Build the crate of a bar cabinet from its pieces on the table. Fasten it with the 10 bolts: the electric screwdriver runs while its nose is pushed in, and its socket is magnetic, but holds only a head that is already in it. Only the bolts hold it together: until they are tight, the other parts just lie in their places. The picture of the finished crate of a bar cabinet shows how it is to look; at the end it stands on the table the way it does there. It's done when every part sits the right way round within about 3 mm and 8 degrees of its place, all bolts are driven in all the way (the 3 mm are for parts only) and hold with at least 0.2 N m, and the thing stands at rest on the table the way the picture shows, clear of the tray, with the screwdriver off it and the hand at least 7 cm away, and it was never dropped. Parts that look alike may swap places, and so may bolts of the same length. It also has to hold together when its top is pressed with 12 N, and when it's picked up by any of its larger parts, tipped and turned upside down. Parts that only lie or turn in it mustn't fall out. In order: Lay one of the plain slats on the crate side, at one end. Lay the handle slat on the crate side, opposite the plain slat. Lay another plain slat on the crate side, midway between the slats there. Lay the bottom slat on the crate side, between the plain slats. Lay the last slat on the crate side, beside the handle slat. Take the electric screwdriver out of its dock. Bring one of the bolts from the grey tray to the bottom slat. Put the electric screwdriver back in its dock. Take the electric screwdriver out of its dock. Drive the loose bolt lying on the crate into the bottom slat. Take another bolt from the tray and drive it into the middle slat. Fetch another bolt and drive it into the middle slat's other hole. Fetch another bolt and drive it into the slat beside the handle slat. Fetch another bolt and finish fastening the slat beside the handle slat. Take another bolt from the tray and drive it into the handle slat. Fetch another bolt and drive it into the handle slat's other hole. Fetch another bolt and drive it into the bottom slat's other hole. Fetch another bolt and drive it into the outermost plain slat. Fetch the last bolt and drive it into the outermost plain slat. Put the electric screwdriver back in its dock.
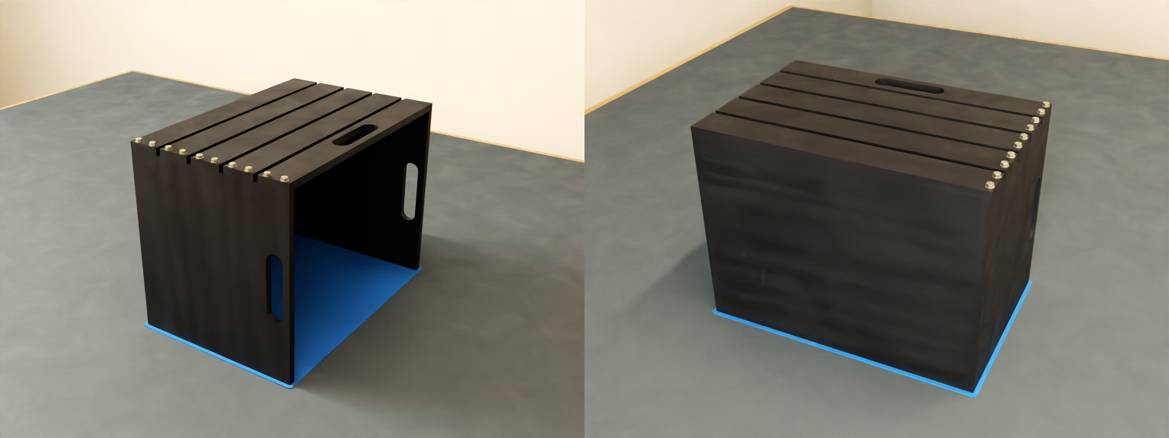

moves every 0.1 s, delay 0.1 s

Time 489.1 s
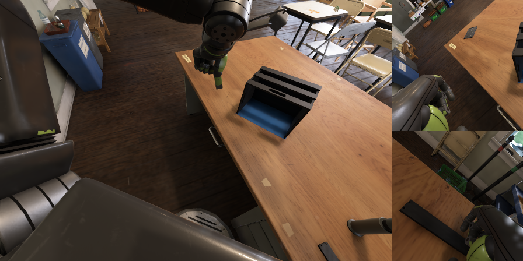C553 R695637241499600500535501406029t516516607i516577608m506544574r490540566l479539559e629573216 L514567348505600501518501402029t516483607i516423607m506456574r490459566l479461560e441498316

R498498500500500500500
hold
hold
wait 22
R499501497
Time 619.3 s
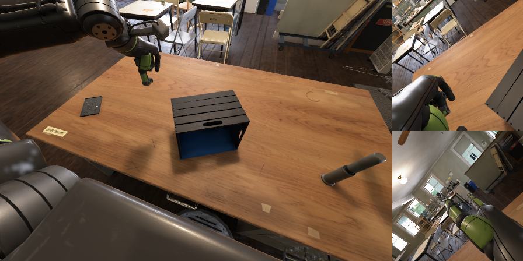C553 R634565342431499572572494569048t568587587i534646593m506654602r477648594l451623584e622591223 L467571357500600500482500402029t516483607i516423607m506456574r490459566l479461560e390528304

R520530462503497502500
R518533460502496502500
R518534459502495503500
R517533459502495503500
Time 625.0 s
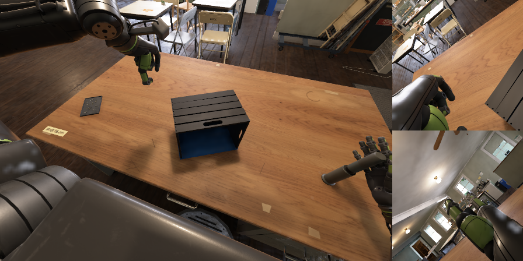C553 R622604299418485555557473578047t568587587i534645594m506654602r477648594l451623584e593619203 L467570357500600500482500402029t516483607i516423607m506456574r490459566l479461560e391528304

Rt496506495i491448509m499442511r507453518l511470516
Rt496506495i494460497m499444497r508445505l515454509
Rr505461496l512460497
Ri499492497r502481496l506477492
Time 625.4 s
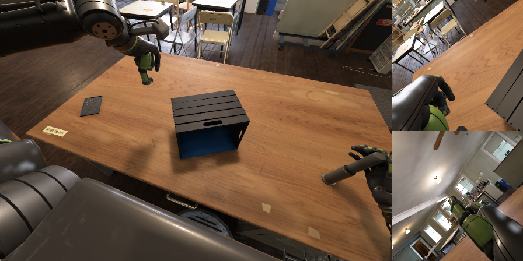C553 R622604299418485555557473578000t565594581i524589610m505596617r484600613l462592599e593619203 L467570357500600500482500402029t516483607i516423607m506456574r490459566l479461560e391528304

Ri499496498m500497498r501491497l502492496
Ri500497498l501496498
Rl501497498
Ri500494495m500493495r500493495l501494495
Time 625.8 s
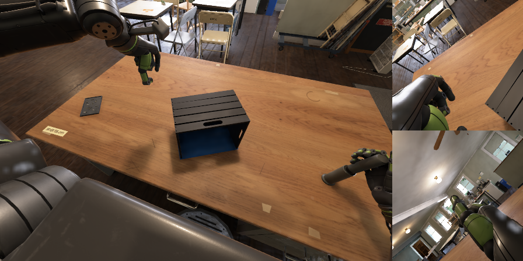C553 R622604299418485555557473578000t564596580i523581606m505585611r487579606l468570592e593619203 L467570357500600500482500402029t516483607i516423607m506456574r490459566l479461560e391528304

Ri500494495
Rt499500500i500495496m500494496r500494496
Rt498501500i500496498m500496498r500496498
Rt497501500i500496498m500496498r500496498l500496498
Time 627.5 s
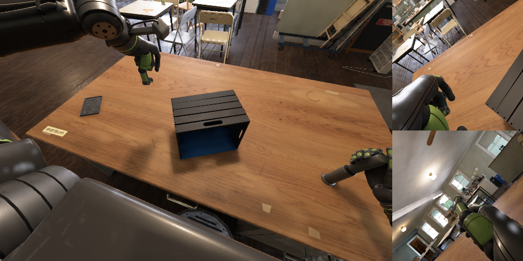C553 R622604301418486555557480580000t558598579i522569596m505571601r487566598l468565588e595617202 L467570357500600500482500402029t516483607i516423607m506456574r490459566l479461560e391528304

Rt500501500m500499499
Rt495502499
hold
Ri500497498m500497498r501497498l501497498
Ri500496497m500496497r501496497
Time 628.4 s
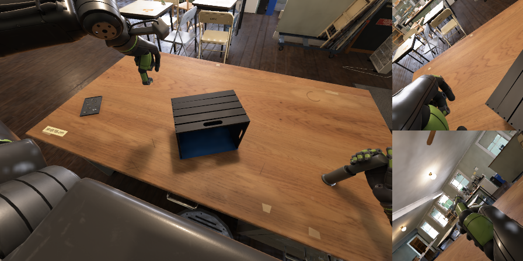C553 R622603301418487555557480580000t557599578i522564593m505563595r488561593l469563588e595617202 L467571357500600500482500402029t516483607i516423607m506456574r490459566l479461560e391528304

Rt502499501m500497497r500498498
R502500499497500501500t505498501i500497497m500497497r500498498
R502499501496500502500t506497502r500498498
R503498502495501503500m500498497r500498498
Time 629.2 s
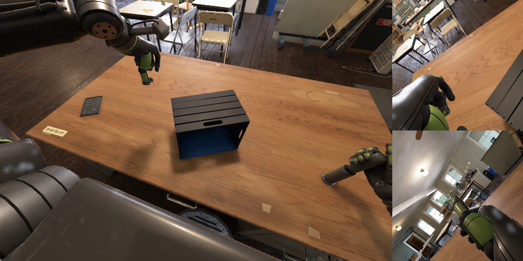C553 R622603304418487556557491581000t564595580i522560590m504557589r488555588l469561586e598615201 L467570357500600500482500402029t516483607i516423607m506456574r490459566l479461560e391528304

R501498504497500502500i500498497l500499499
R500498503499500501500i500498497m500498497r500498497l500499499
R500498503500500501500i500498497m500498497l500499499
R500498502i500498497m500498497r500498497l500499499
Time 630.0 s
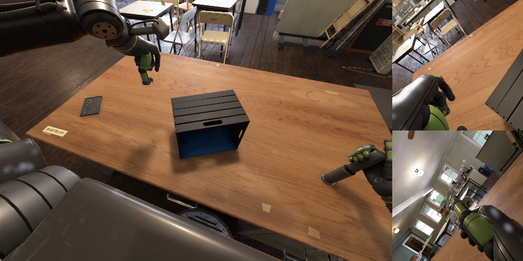C553 R623602306419485557558496581000t565595580i522555588m505552585r488551584l470559584e599614202 L467570357500600500482500402029t516483607i516423607m506456574r490459566l479461560e391528305

R500498503501499501500i500498497m500498497r500499497
R500498503501499501500i500498497m500499497r500499497l500499499
R500498503500499501500i500498497m500499497r500499497l500499499
R500497504500499501500m500499497r500499497l500499499
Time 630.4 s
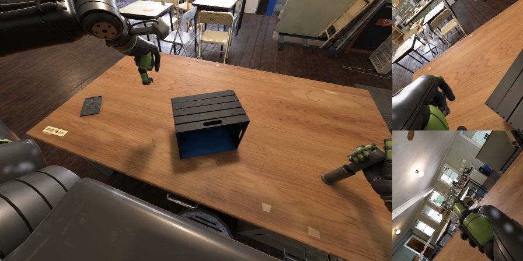C553 R623602307420483557558497581000t566595580i522553586m505550584r488549581l470558583e599614203 L467570357500600500482500402029t516483607i516423607m506456574r490459566l479461560e391528305

R500498504501499501500i500498497m500499497r500499497l500499499
R500498504m500499497r500499497l500499499
R500498504501499501500i500498497m500499497r500499497l500499499
Rm500499496r500499497l500499499
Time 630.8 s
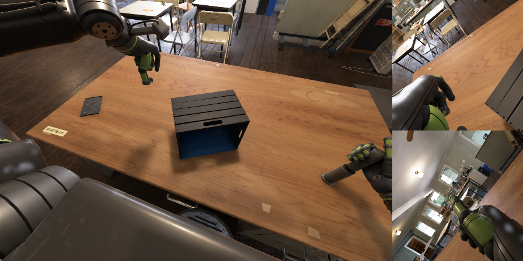C553 R623601308420483557558497581000t566595580i522551586m505548582r488546579l470557582e599614204 L467570357500600500482500402029t516483607i516423607m506456574r490459566l479461560e391528305

R500499502501499501500i500498497r500499497
R499499502m500499496r500499497l500499499
Ri500498497
Rm500499496r500499497l500499499
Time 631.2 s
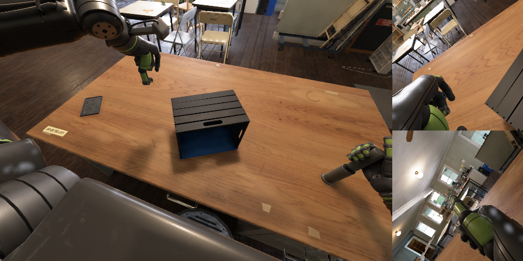C553 R623601309420482557558498581000t566595580i522550585m505546581r488544578l470556581e599615204 L467570357500600500482500402029t516483607i516423607m506456574r490459566l479461560e391528305

Ri500498497
Rm500499496r500499497l500499499
Ri500499496
Ri500499496m500499496r500499497
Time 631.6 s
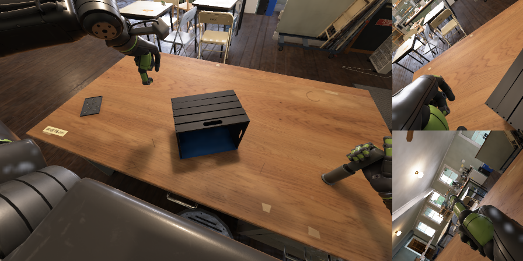C553 R623601309420482557558498581000t566595580i522548584m505545580r488543577l470555579e599615204 L467570357500600500482500402029t516483607i516423607m506456574r490459566l479461560e391528305

Rl501499499
Ri500499497m500499496r500499497
hold
Ri500499497m500499496r500499496l500499499
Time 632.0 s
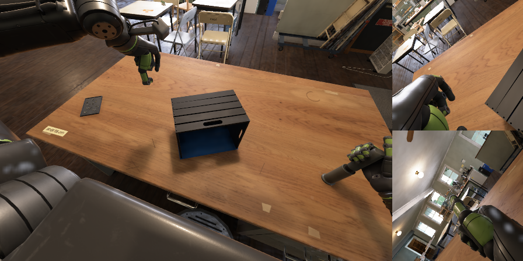C553 R623601309420482557558497581000t566595580i522548584m505544579r488542577l471554579e599615204 L467570357500600500482500402029t516483607i516423607m506456574r490459566l479461560e391528305

hold
R500499502m500499496
R499499503i500499496l500499499
R499498503m500499496
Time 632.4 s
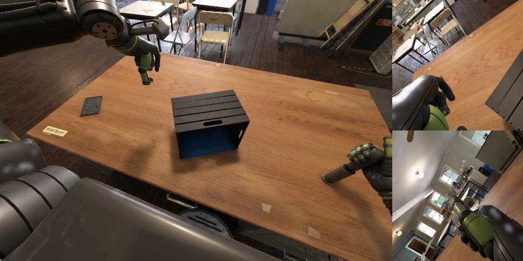C553 R623601309420482557558497581000t566595580i522547583m505543579r488541576l470553578e599615204 L467570357500600500482500402029t516483607i516423607m506456574r490459566l479461560e391528305

Rl500499499
Ri500499497m500500495r500500496l500499499
R499499502
Rm500500495l500499499
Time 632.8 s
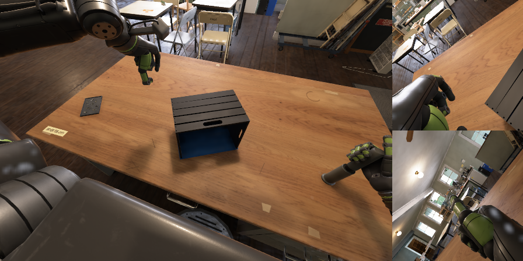C553 R623601309420482557558498581000t566595580i522547583m505542578r488541575l470552577e599615204 L467570357500600500482500402029t516483607i516423607m506456574r490459566l479461560e391528305

Ri500499496r500500496
hold
hold
Rm500500495r500500496l500499499
hold
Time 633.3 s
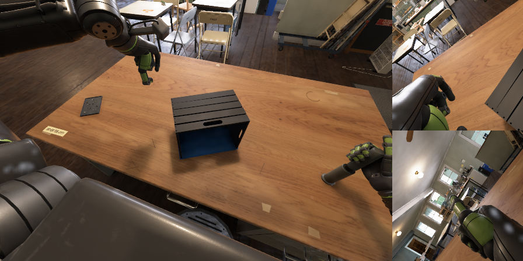C553 R623601309420482557558498581000t566595580i522546583m505542578r489540575l470552577e599615205 L467570357500600500482500402029t516483607i516423607m506456574r490459566l479461560e391528305

R500498502
R500498503i500499496r500500496
Rm500500495
R499498503
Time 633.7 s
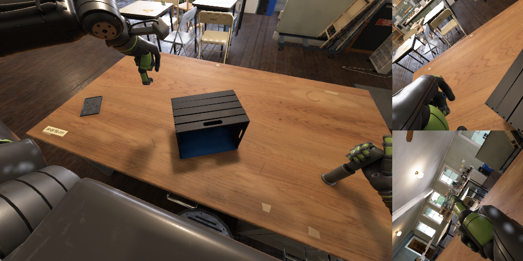C553 R623601310420482557558498581000t566595580i522546582m505542578r489540575l470551577e599615205 L467570357500600500482500402029t516483607i516423607m506456574r490459566l479461560e391528305

Rr500500496
hold
Rm500500495
Rr500500496
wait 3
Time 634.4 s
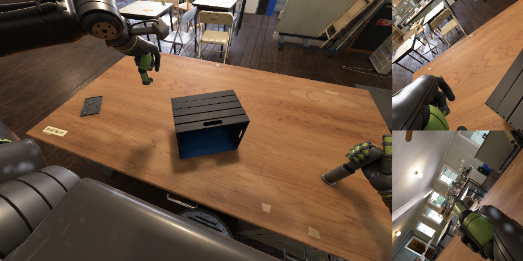C553 R623601310420482557559498581000t566595580i522546582m505541577r489539574l470551577e599615205 L467570357500600500482500402029t516483607i516423607m506456574r490459566l479461560e391528305

hold
R499498501502499500500
R498497499504499499500
R498494497505499497500
R498491496505499497500r500500496
R498486497505499497500m500500495l500499499
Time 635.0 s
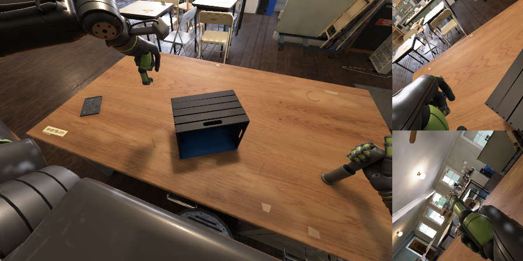C553 R623600309420482557559495581000t566595580i522546582m505541577r489539574l470551577e598615205 L467570357500600500482500402029t516483607i516423607m506456574r490459566l479461560e391528305

R498480498504499498500e504497498
R498471498
R499464498l501499499
R499460499501500499500
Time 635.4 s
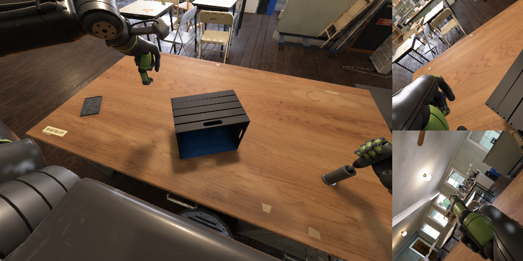C553 R622593308419481556558490581000t566595580i522546582m505541577r489539574l470550576e600614203 L467570357500600500482500402029t516483607i516423607m506456574r490459566l479461560e391527304

R500458500i500499496
R500459501e518483495
R500462501
R499472499
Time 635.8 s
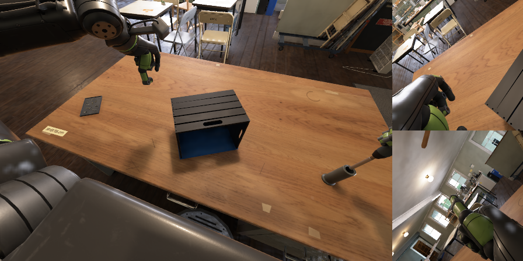C553 R623574308419481555558489581000t566595580i522545582m505541577r489539574l471550576e606608202 L467570357500600500482500402029t516483607i516423607m506456574r490459566l479461560e391527304

R498481499
R499490499
hold
hold
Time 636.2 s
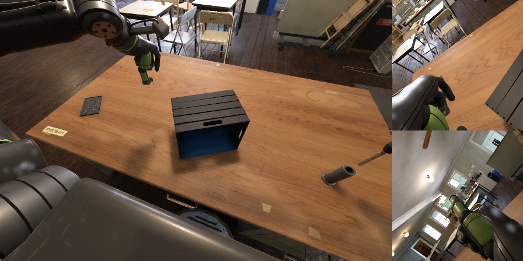C553 R623567308419481555558489581000t566595580i522545582m505541577r489539574l471550576e610604201 L467570357500600500482500402029t516483607i516423607m506456574r490459566l479461560e391527304

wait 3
B500501498
B498506491
B495515480
B491524468
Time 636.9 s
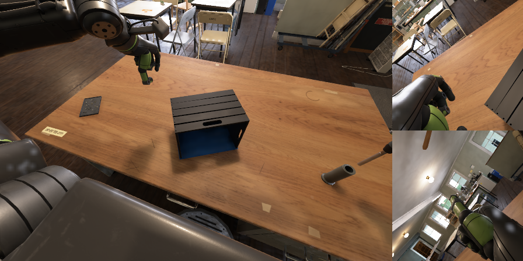C553 R622568308419480555558490581000t566595580i522545582m505541577r489539574l471550576e609604201 L467570357500600500482500402029t516483607i516423607m506456574r490459566l479461560e390527304

B489532457
B487539446
R498498500499500499500 B485545437
B484550431
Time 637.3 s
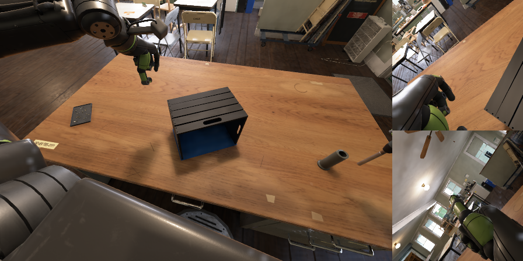C553 R622567308419481555558489581000t566595580i522545582m505541577r489539574l471550576e609604201 L466570357500600500482500402029t516483607i516423607m506456574r490459566l479461560e389528304

B483554426
B483557422
B483557422
B483556423
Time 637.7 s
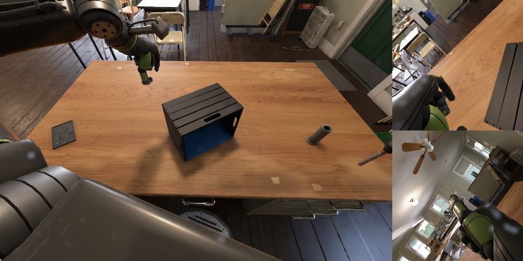C553 R622567309419481555558490581000t566595580i522545582m505541577r489539574l471550576e610604201 L467570357500600500482500402029t516483607i516423607m506456574r490459566l479461560e390528305

B483555425
Rr500500496 B484551430
B485546437
R500499500 B487539445
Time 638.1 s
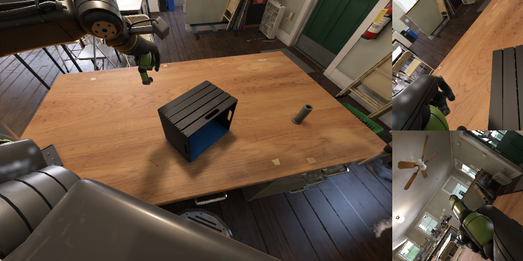C553 R623567308419481556558490581000t566595580i522545582m505541577r489539574l471550576e610604201 L467570357500600500482500402029t516483607i516423607m506456574r490459566l479461560e391527305

Rm500500495 B489532455
B492524466
B494516478
B497508489
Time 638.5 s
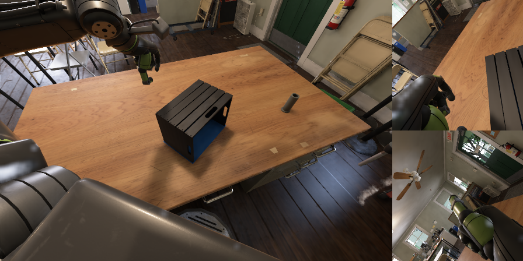C553 R623567308419481556558490581000t566595580i522545582m505541577r489539573l471550576e611604201 L467570357500600500482500402029t516483607i516423607m506456574r490459566l479461560e392527304

hold
hold
hold
hold
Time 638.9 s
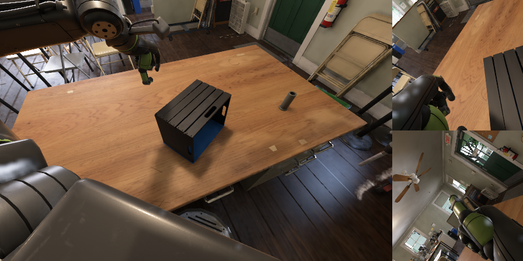C553 R623567308419481556558490581000t566595580i522545582m505541577r489539573l471550576e610604201 L467570357500600500482500402029t516483607i516423607m506456574r490459566l479461560e391527304

hold
hold
hold
hold
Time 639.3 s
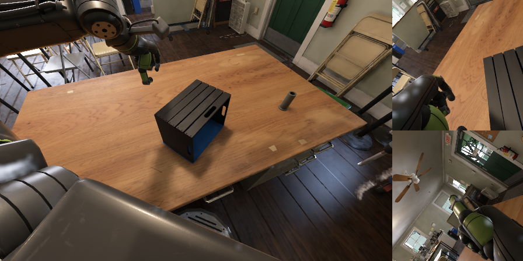C553 R622567308419481555558490581000t566595580i522545582m505541577r489539573l471550576e610604201 L467570357500600500482500402029t516483607i516423607m506456574r490459566l479461560e391527304

hold
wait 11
Lt501491500i501509500
Lt501488500i501512500
Lt501489500i501512500
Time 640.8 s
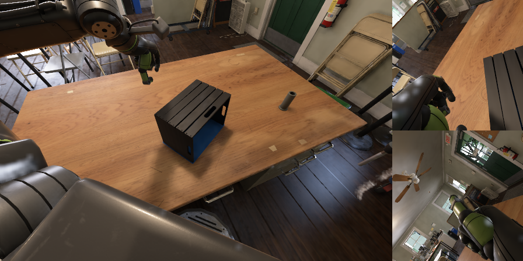C553 R622567308419481555558490581000t566595580i522545582m505541577r489539573l471550576e610604201 L467570357500600500482500402022t517479607i517427608m506456574r490459566l479461560e391527304

Li501505500
Lt500497500i500504500
Li500501500
Lt500504499i501504499l500500499
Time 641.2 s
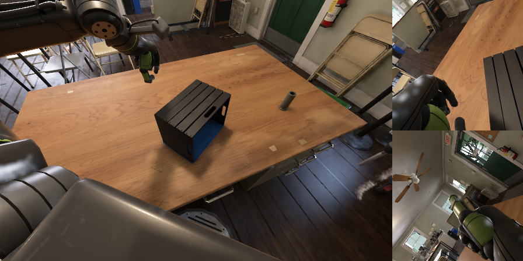C553 R622567308419481555558490581000t566595580i522545582m505541577r489539573l471550576e610604201 L467570357500600500482500402009t517470607i518436608m506456574r490459566l479461560e391527304

Lt500500498i501506498m500500497r500500497l500500497
Lt500498498i501507497l501500497
Lt500496498m500500497r500500497l501499497
Lt500497499i500502499m500500497r500500497l501499498
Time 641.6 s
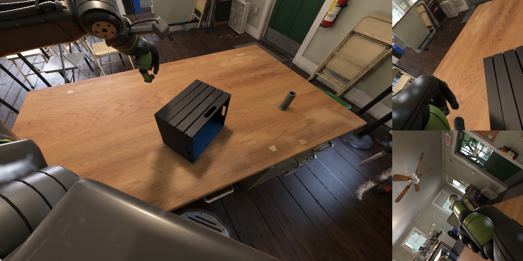C553 R622567308419481555558490581000t566595580i522545582m505541577r489539573l471550576e610604201 L467570357500600500482500402005t517469605i519442605m506456571r490459563l479461557e391527304

Lt500500502i499495503m500500502r500500502l500500502
Lm500500502r500500504l500501503
hold
Lm500500502r500500502l500500502
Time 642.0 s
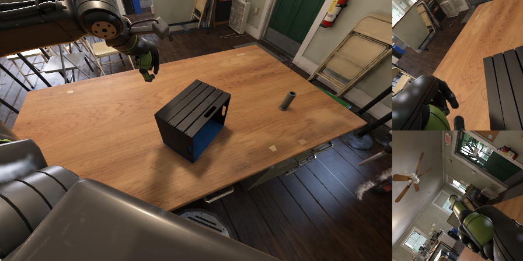C553 R622567308419481555558490581000t566595580i522545582m505541577r489539573l471550576e610604201 L467570357500600500482500402006t517468606i518439608m506456572r490460565l479461558e391527304

hold
Lm500500502
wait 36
L501496500502501500500
L505490502505502501500
L511480505509504501500
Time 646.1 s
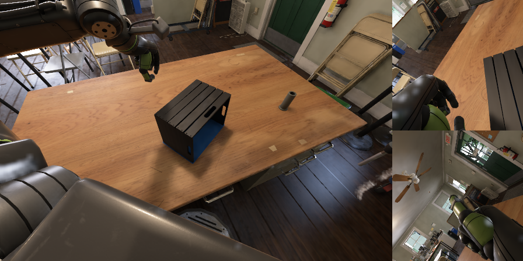C553 R622567308419481555558490581000t566595580i522545582m505541577r489539573l471550576e610604201 L467570357500600501482501402006t517468606i518438608m507456574r490460566l479461560e391527304

L518469509514507502500
L523460511519509502500
L525457510521509501500e512481502
L525455508521509500500
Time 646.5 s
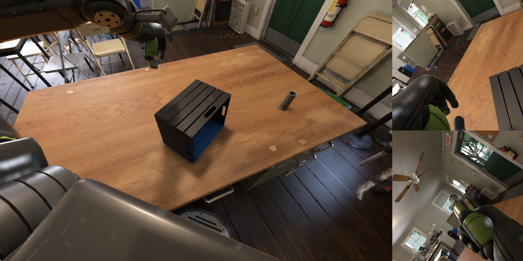C553 R622567308419481555558490581000t566595580i522545582m505541577r489539573l471550576e610604201 L474558362498598520473519406006t517468606i518438608m507456574r490460566l479461560e395522306

L525455505521508499500
L523454503520507498500
L520453500519507496500e506488497
L516451499520506494500
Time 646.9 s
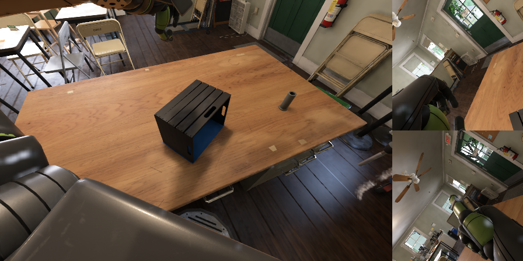C553 R622567308419481555558490581000t566595580i522545582m505541577r489539573l471550576e610604201 L486538365503587549462546420006t517468606i518438608m507456574r490460566l479461560e399515307

Rl500499499 L512449498520504493500
L506449497518502491500
L500448497517501489500e497498495
L492449498517500487500
